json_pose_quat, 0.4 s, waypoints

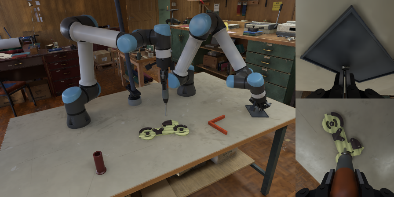R 425 29 1045, 1 1 -100, -80 60 0, 35. L 561 634 794, -13 53 -84, -97 -24 0, 2. Camera 1285 -443 1445, -83 35 -44, 42 90 -7
{"right": {"position": [0.425, 0.029, 1.045], "rotation": [0.007, -0.448, 0.894, 0.002], "gripper": 0.035}, "left": {"position": [0.561, 0.634, 0.794], "rotation": [0.175, -0.753, 0.593, 0.224], "gripper": 0.002}}

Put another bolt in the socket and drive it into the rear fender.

{"right": {"position": [0.425, 0.029, 1.046], "gripper": 0.001}, "left": {"position": [0.563, 0.624, 0.794], "rotation": [0.176, -0.754, 0.592, 0.224], "gripper": 0.006}}
